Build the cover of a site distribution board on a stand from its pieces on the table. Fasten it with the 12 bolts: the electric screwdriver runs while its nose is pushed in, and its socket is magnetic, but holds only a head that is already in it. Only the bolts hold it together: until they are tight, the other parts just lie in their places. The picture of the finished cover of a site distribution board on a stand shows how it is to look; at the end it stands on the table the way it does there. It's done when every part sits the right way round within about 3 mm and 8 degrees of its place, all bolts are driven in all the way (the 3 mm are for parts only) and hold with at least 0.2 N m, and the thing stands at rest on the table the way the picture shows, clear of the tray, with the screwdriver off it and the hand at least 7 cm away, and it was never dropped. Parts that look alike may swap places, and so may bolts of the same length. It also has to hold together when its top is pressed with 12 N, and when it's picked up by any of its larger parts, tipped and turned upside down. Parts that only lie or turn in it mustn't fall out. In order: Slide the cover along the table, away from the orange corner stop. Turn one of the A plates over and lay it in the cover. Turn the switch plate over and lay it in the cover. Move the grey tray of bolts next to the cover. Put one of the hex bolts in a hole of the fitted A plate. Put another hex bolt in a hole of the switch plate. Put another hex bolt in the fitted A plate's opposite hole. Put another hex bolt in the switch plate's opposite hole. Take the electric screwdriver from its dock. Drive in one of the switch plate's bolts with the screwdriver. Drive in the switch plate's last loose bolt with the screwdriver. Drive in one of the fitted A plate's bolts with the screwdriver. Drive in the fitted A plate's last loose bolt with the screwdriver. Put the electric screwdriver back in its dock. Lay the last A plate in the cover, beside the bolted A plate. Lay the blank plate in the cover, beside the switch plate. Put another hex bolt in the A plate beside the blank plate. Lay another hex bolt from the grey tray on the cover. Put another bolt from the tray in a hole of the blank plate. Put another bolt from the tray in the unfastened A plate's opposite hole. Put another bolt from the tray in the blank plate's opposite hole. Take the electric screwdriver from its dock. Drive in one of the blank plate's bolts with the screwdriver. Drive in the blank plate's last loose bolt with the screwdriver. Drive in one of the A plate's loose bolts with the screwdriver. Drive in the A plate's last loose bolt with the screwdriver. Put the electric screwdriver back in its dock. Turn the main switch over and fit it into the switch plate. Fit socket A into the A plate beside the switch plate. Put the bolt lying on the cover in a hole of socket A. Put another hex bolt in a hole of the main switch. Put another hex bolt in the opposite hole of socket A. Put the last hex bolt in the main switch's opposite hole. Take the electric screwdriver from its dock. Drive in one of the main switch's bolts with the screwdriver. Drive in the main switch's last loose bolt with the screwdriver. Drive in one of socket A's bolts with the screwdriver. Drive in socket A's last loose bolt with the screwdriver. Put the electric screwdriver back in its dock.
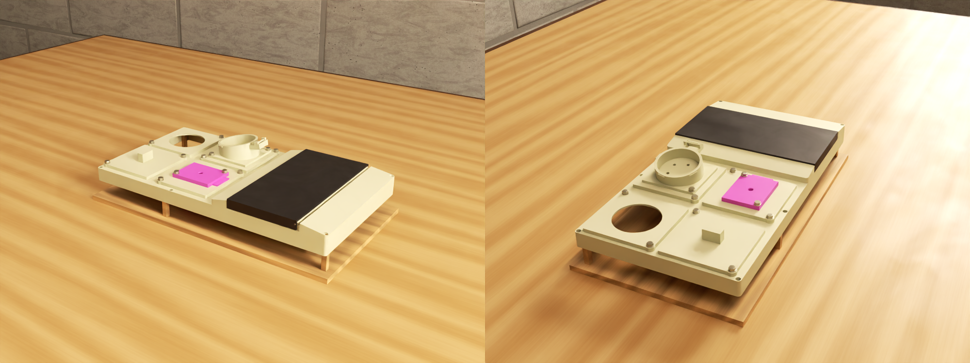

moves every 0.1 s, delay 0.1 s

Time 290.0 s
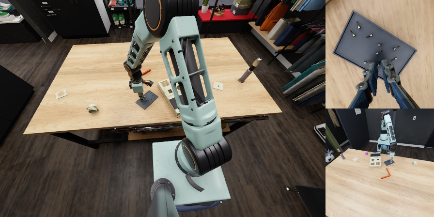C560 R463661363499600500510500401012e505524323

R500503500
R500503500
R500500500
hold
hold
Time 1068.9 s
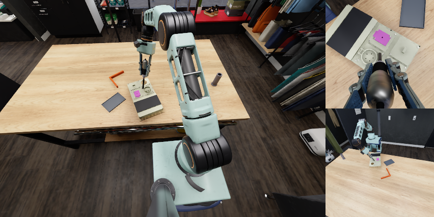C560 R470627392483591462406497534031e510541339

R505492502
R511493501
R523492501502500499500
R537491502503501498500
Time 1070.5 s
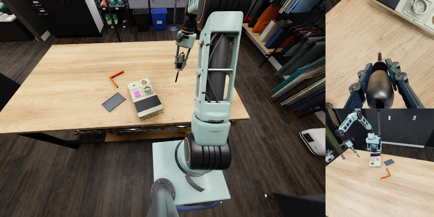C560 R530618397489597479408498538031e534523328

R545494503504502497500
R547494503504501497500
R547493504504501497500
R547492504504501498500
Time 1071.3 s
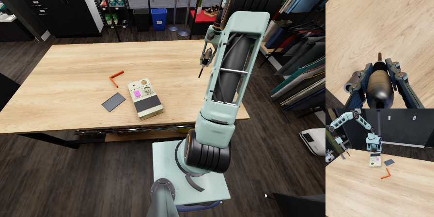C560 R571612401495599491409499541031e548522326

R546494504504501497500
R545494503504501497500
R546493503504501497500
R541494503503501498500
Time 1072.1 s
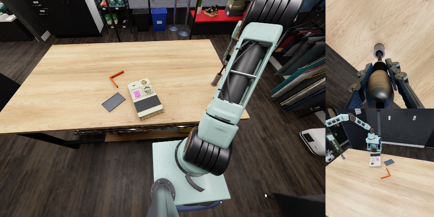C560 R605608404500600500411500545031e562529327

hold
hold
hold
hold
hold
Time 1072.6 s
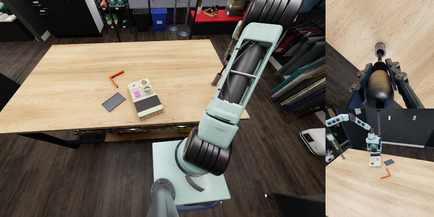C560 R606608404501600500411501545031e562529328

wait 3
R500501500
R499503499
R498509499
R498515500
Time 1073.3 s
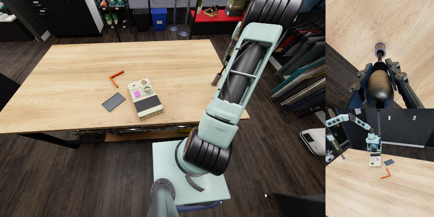C560 R606609404501600500411501545031e562529327

R499522501
R500525500
R500525499
R499524500
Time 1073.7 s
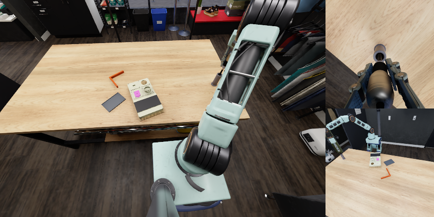C560 R605620404501600500411501545031e562531329

R499523500
R499522500
R500516500
R500511499
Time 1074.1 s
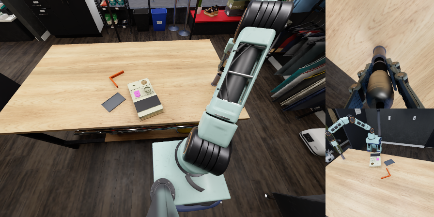C560 R605630404501600500411501545031e563533330

R500506499
hold
hold
hold
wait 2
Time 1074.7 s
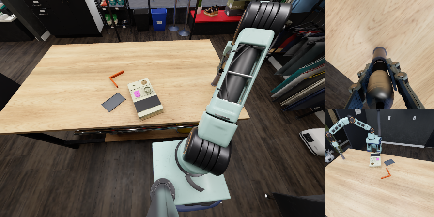C560 R605632404501600500411501545031e563534331

hold
R501499499
R501501499
R501503500
R501504500
R501503500
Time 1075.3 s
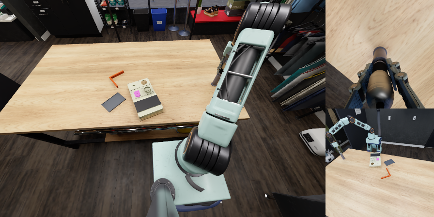C560 R605633404501600500411501545031e563534331

R500503500
R500504500
R500504500
R501504500
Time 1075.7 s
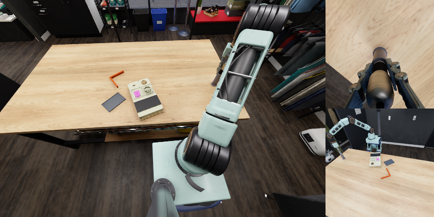C560 R605635404501600500411501545031e564535332

R501499500
hold
hold
hold
hold
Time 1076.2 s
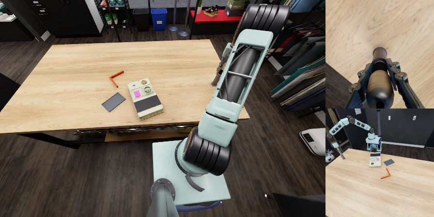C560 R605635404501600500411500545031e564535332

hold
R501500500500500500531
hold
hold
hold
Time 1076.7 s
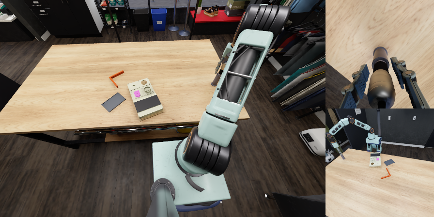C560 R606635404501600500411500545052e564535332

R500499500
R500494500
R500488500500500500506
R500479500
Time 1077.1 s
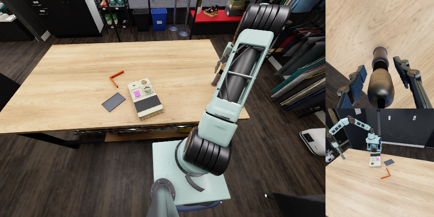C560 R606634404501600500411500545063e564535331

R500472500500500500511
R500468500
R499468500500500500503
R499468500
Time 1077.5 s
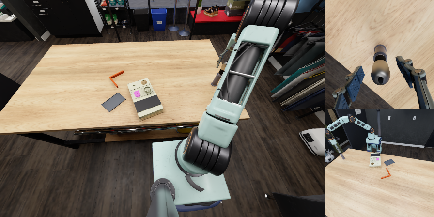C560 R606621404501600501411501545076e563532329

R499469500
R499474500500500501503
R499483500
R500492500
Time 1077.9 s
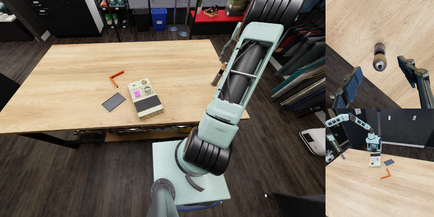C560 R605610404501600501411500545080e562529327

hold
hold
hold
hold
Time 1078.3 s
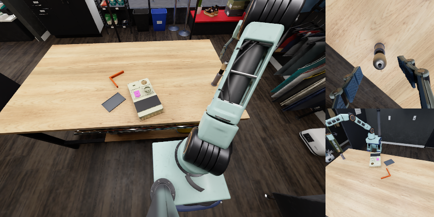C560 R605608404500600501411500545080e562529327

hold
hold
hold
hold
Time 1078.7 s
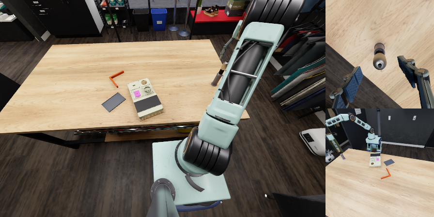C560 R605608404500600501411500545080e562529327

hold
hold
hold
hold
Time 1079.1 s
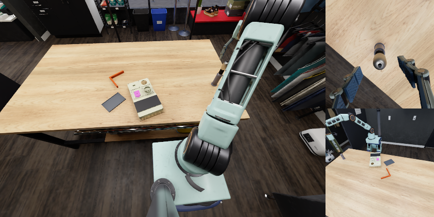C560 R605608404500600501411500545080e562529327

done
